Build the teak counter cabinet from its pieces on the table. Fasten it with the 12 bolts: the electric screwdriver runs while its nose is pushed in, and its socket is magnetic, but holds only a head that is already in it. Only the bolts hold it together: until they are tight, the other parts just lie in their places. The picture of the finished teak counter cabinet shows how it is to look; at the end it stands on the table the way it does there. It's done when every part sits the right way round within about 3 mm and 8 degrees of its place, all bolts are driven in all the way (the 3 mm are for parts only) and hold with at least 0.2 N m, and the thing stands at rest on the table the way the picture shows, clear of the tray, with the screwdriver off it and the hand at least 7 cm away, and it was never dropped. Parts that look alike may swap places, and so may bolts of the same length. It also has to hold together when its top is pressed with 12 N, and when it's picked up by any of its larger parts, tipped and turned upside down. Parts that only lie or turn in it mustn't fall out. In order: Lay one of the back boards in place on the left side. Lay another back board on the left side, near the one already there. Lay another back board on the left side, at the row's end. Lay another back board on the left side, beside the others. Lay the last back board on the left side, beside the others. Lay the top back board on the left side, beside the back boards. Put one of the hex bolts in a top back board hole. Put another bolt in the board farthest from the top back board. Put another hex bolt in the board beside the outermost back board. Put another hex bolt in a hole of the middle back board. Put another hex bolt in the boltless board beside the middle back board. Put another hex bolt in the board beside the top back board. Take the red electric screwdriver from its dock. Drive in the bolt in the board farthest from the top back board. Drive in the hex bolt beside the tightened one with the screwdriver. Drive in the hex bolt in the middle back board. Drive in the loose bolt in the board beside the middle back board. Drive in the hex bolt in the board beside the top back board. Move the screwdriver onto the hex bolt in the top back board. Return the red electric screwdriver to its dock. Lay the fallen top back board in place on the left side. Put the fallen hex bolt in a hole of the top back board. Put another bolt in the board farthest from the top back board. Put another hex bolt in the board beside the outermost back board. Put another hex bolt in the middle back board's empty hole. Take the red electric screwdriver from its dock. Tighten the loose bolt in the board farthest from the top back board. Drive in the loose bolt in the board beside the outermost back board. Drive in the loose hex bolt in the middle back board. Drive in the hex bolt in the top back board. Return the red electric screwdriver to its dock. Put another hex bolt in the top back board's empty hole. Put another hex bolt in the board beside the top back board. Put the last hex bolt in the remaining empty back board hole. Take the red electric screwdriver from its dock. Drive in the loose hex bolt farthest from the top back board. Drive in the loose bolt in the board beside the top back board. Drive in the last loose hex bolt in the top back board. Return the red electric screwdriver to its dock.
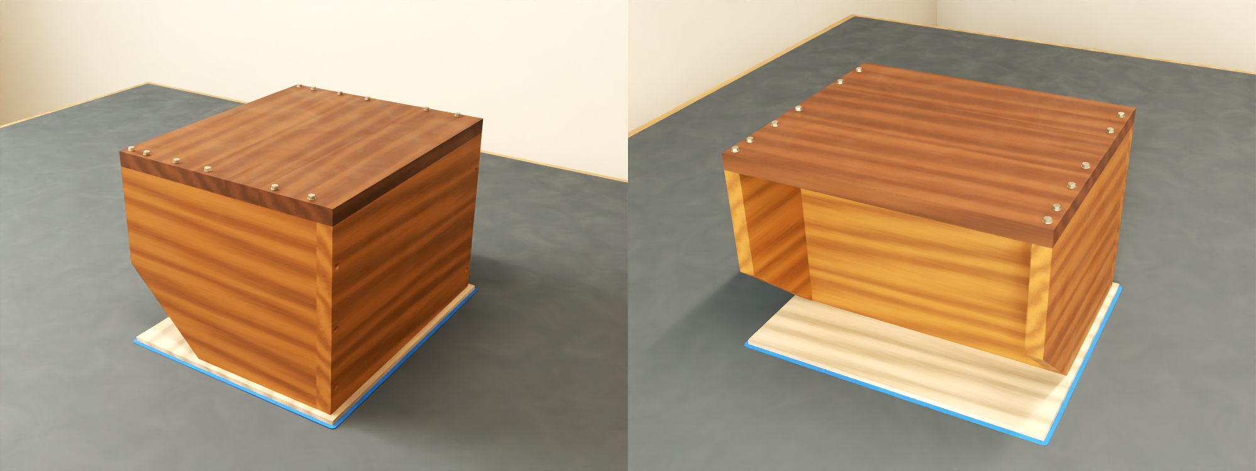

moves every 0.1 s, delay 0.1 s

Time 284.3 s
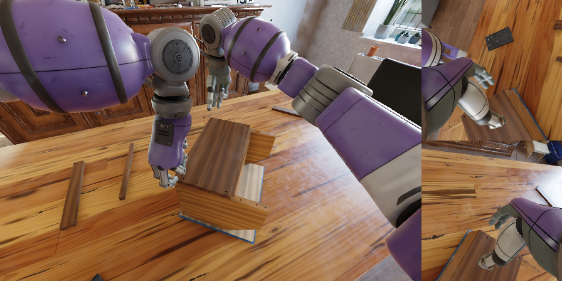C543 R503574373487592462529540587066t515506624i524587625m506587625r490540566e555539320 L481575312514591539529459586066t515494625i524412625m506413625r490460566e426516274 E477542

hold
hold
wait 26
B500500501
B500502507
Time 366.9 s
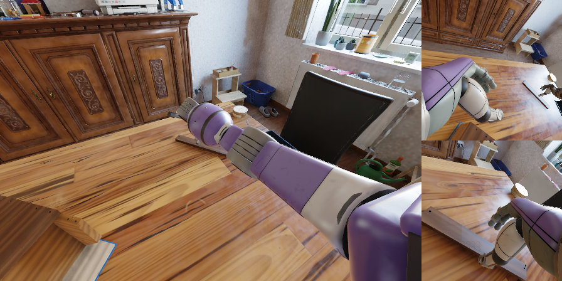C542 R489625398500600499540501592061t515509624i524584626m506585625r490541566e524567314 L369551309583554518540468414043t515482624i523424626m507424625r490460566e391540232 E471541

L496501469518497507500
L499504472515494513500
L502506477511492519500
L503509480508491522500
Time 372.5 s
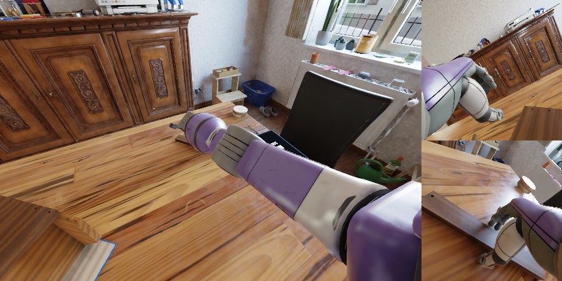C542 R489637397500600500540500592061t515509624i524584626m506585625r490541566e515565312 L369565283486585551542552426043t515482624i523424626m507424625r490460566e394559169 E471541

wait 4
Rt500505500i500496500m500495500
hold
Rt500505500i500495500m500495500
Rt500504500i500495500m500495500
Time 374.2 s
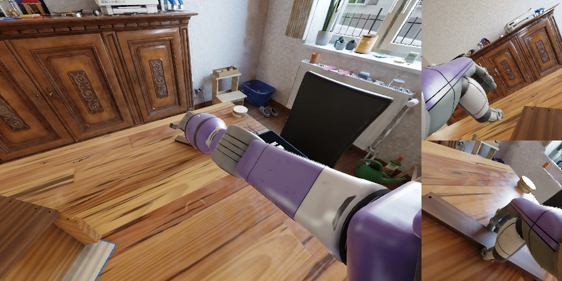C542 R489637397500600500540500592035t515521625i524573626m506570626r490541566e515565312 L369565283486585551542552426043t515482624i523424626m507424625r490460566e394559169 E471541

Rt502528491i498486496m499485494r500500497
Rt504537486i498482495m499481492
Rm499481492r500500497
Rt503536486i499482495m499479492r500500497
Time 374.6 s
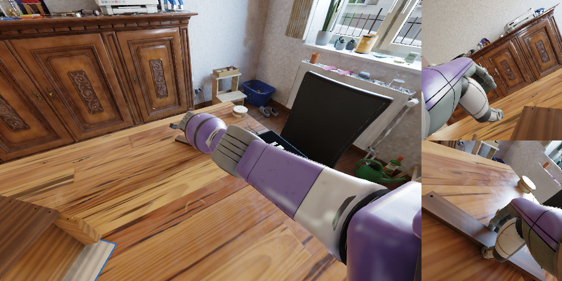C542 R489637397500600500540500592030t515524624i523570625m506569625r490541563e515565312 L369565283486585551542552426043t515482624i523424626m507424625r490460566e394559169 E471541

hold
Rr500500497
hold
Rr500501497
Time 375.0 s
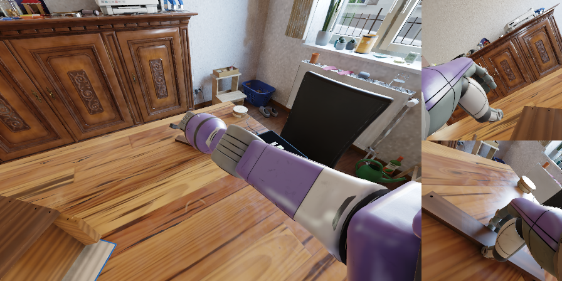C542 R489637397500600500540500592030t515524624i524569625m506569625r490541560e515565312 L369565283486585551542552426043t515482624i523424626m507424625r490460566e394559169 E471541

hold
Rr500501498
Rr500501498
hold
Rr500501499
hold
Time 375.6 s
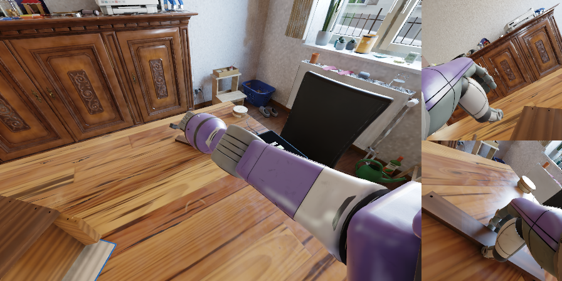C542 R489637397500600500540500592030t515524624i524569625m506569625r490543556e515565312 L369565283486585551542552426043t515482624i523424626m507424625r490460566e394559169 E471541

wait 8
Rm500480492
hold
hold
hold
hold
hold
hold
hold
E505498
E524492
E555481
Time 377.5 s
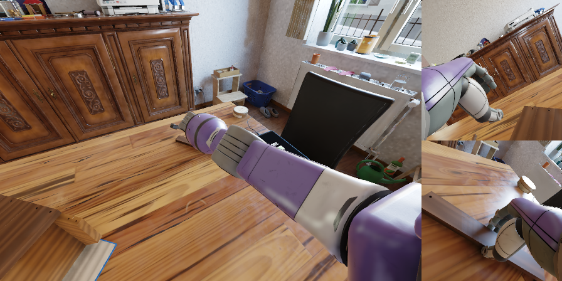C541 R491637397500600500541500591030t515524624i524569625m507569626r490543555e516565312 L370565285486585551541552425043t515482624i523424626m507424625r490460566e393559170 E471541

E589469
E618459
E634453
E636452
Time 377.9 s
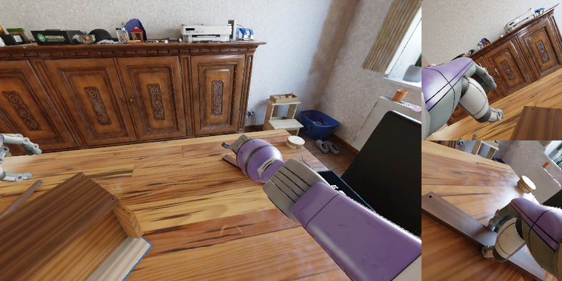C534 R556640387500600500572500569030t515524624i524569625m507569626r490543555e547568299 L401568329507585553510552415043t515482624i523424626m507424625r490460566e379562214 E494533

E625456
E600464
E565477
hold
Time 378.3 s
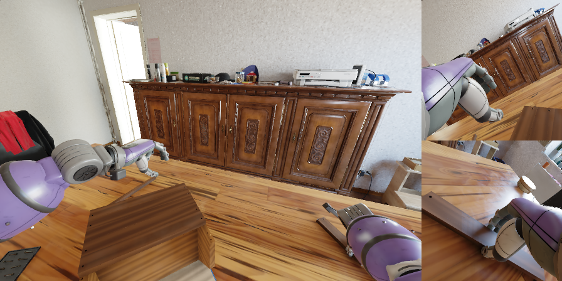C523 R629645338500600500597500524030t515524624i524569625m507569626r490543555e576572266 L465573365532585542466552422043t515482624i523424626m507424625r490460566e389567276 E524523

hold
hold
hold
hold
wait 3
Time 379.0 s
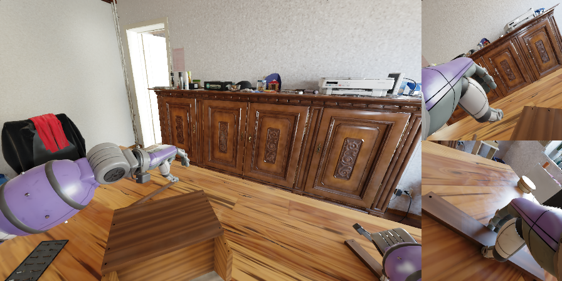C522 R636645328500600500599500516030t515524624i524569625m507569626r490543555e579573260 L476573367535585540460552424043t515482624i523424626m507424625r490460566e393567284 E528521

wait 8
L500499500499500500500t500503500i500496500m500497500
R500497501 L501498498496499498500t500509500i500491500m500492500
R500491501 L503496496492498496500
R501482500 L505494493485496493500
R500475499501499500500 L506491492480494490500
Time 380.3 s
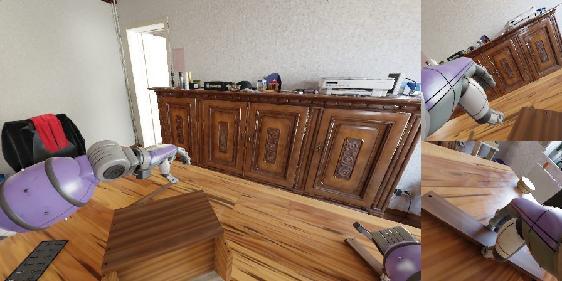C522 R637643328500600500599500516030t515524624i524569625m507569626r490543555e581574258 L476573366537586535463548421057t515489625i523417626m507417625r490460566e393566285 E528521

R494469498503497500500 L506490491477493489500
R487469496505493501500 L506491490478494490500
R479470495508488501500i497483495 L505490490479494490500
R472473494510484501500 L505491491479494490500
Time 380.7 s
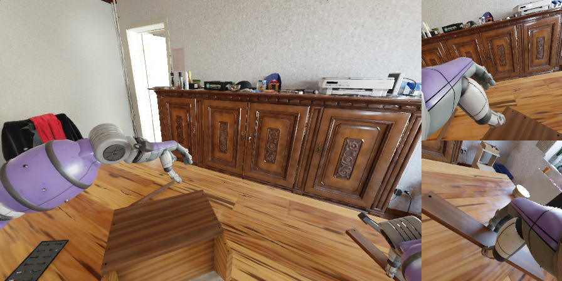C522 R634631328500600505598499522030t515524624i524569625m507569626r490543555e589581246 L479569361549587511477524406061t515491624i523415626m507416625r490460566e395561289 E528521

R467473493512481501500 L505492491479494490500
R465473494513480502500 L505492490479494490500
R463473493514480502500 L506492490478494490500
R462472493515478502500 L506492490477494490500
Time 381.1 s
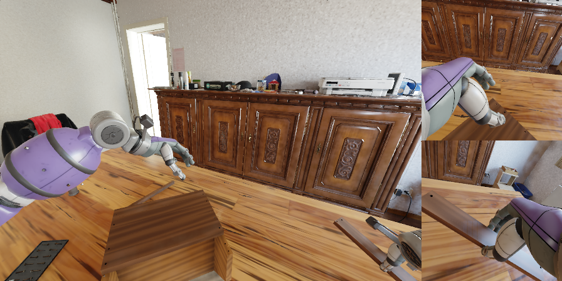C522 R618617325495597524587492549030t515524624i523569625m507569626r490543555e597590225 L483564355563576486489492401061t515491624i523415626m507416625r490460566e398561294 E528521

R462472493515477502500 L506492489477493489500
R462472493515478501500e510500470 L506492488477493489500
R461471493515478501500m499480491 L506492488476493489500
R461471493515477502500 L506492488476494489500
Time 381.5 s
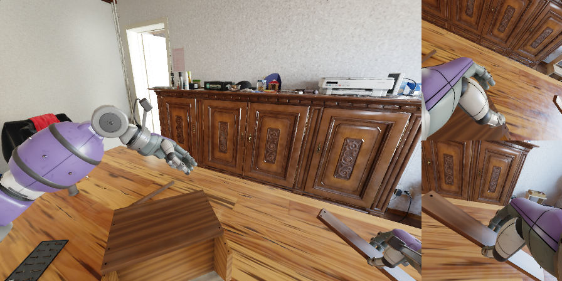C522 R603606322485591539570481569030t515524624i523569625m507569626r490543555e600591214 L485560350575559471494463407061t515491624i523415626m507416625r490460566e400561296 E528521

R461472493515477502500 L506492488477494489500
R461472493516477502500 L507493488476493489500
R462471493516478502500 L507494487476493489500
R462471494516478502500 L507493486477493489500
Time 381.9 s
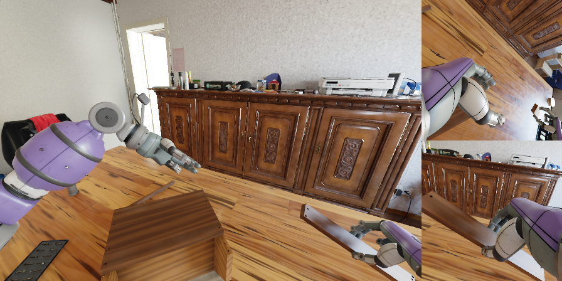C522 R585594319469580551544465583030t515524624i523569625m507569625r490543555e603589205 L489556345587533463494433426061t515491624i523415626m507416625r490460566e402563296 E528521

R462471495516477502500i499483495 L508493485477493488500
R463470495516477502500 L508493486477494488500
R463470495515477502500 L508493486476494489500
R464471495515478502500 L508493486476493489500
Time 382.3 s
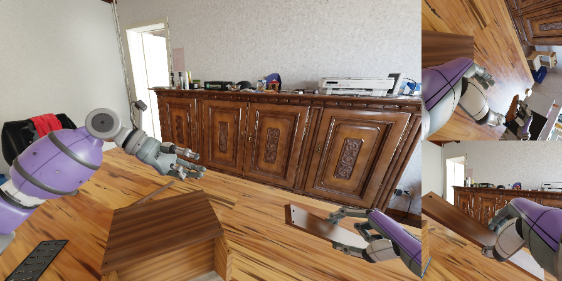C522 R568581316449567554516446583030t515524624i524569625m507569625r490543555e607584202 L492551338594504465486413453061t515491624i523415626m507416625r490460566e401566294 E528521

R463471496516478502500 L508493486476493489500
R462470497516478502500 L507493485477494489500
R464470497515479502500 L507493487479494489500
R465472497515480502500 L507493488480494490500
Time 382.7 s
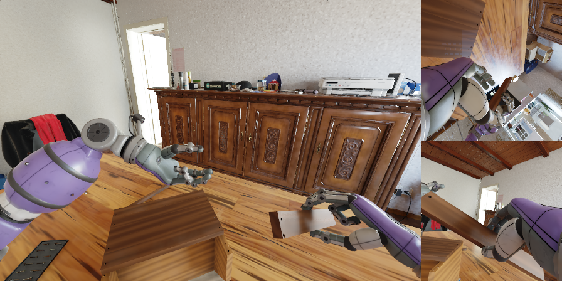C522 R550568314432555548491429570030t515524624i524569625m507569625r490543555e606583208 L496547333595478479474405484061t515491624i523415626m507416625r490460566e399571290 E528521

R465473496515479501500 L505495491486496493500
R463472496515478501500 L503497494491498496500
R462471497514479501500 L501499497496499498500
R462470497515478501500 L500500499
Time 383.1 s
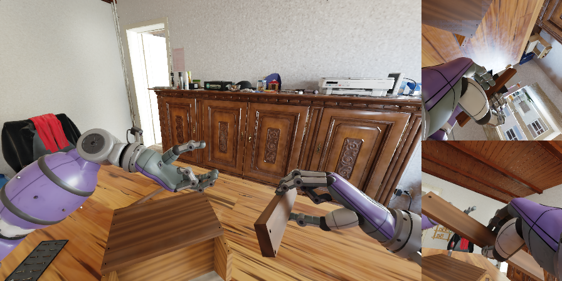C522 R534555311417544534474415546030t515524624i524569625m507569625r490543555e596591223 L498544329593464492464407504061t515491624i523415626m507416625r490460566e399575287 E528521

R462472496515478501500
R463472496514479501500
R471478497511484501500
R480485498507489501500
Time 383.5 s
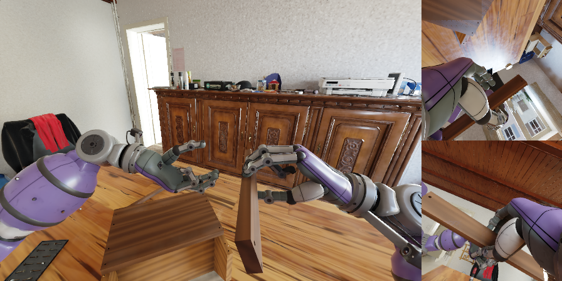C522 R517542309409538515465408516030t515524624i524569625m507569625r490543555e584590243 L498544329593463492463407505061t515491624i523415626m507416625r490460566e399575287 E528521

R489492499504494500500
hold
hold
hold
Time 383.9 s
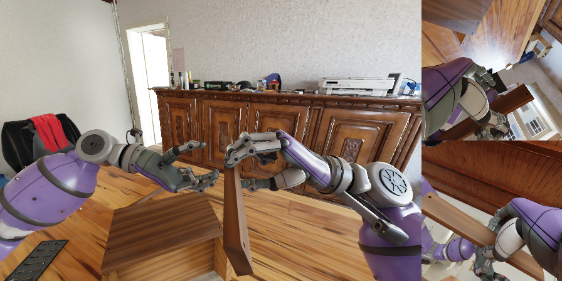C522 R511538308407537507464407505030t515524624i524569625m507569625r490543555e579587250 L498544329593463492463407505061t515491624i523415626m507416625r490460566e399575287 E528521

hold
hold
hold
Rt504536486
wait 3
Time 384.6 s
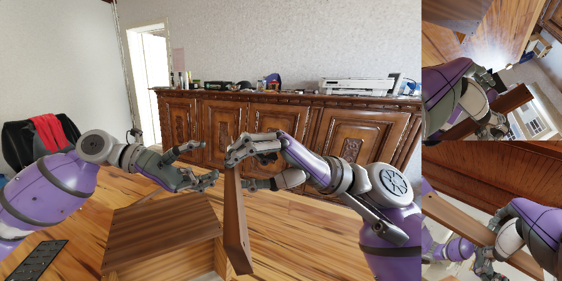C522 R511538308407537508464407505030t515524624i524569625m507569625r490543555e579587250 L498544329593463492463407504061t515491624i523415626m507416625r490460566e399575287 E528521

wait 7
Rm498480492
hold
hold
hold
hold
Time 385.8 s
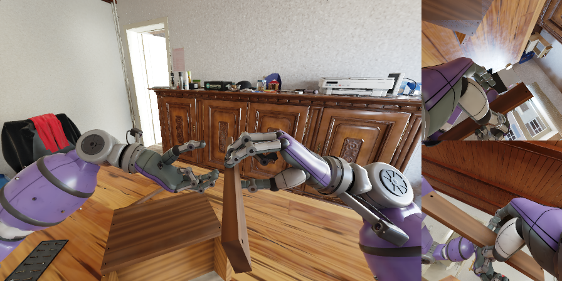C522 R511538308407537508464407505030t516524624i524569625m506568625r490543555e579587250 L498544329593463492463407504061t515491624i523415626m507416625r490460566e399575287 E528521

Rm500481492
hold
hold
hold
hold
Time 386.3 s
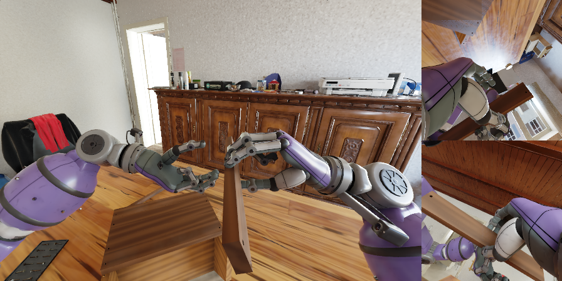C522 R511538308407537508464407505030t516524624i524569625m506569625r490543555e579587250 L498544329593463492463407504061t515491624i523415626m507416625r490460566e399575287 E528521

hold
hold
hold
hold
hold
Rt503537485
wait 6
L501500500
L503499500
L507497499499500500500
L513495498
L517494497500500501500
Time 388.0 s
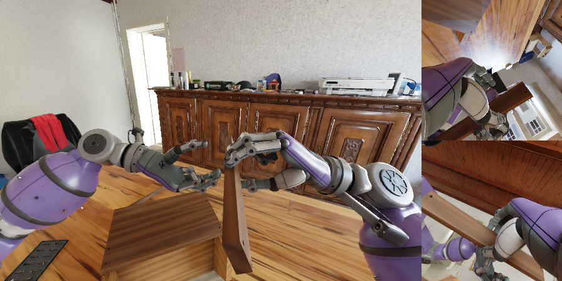C522 R511538308407537508464407505030t516524624i524569625m506569625r490543555e579587250 L500544329593463492463407505061t515491624i523415626m507416625r490460566e399574288 E528521

L517494498
L515495498
L513496499
L510496499
